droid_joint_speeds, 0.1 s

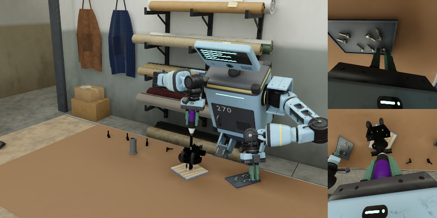R joints 133 18 -85 87 -79 98 -125, 524 -51 258, 2 1 -100, 26 -97 0, 35. L joints 104 52 -95 125 52 -93 121, 450 266 18, 26 27 -93, -71 71 1, 13. Torso joints 364. Base. Camera 1859 638 822, -80 -51 -31, -54 84 2

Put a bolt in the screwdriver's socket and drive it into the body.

[0.00, 0.00, 0.00, 0.00, 0.00, 0.00, 0.00, 1.00, 0.13, 0.09, 0.23, 0.17, 0.26, -0.13, 0.05, 0.88, 0.000, 0.000, 0.000, 0.00]
